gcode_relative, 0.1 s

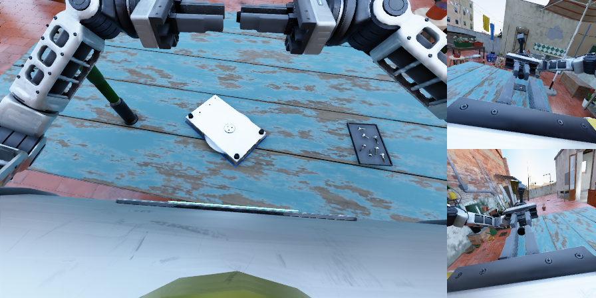R 421 -12 1075, 0 100 0, 100 0 0, 15. L 420 38 1074, 0 -100 0, -100 0 0, 27. Base. Head 4 64. Camera 102 4 1226, 44 3 -90, 7 -100 0

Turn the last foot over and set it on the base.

T1 G91 G1 X0.0 Y0.0 Z0.0 A0.0 B0.0 C0.0 S0.3
T2 G91 G1 X0.3 Y-4.0 Z0.0
